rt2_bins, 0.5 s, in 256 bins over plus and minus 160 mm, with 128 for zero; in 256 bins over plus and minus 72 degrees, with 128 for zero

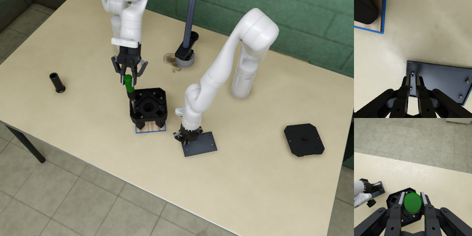R 450 -32 1094, 52 12 -85, 21 -98 -1, 31. L 444 211 798, 7 -8 -99, -69 72 -10, 10. Camera 1017 433 1987, -47 -22 -85, -43 90 1

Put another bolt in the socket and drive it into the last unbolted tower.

0 128 129 129 128 128 128 255 127 127 123 127 127 122 224
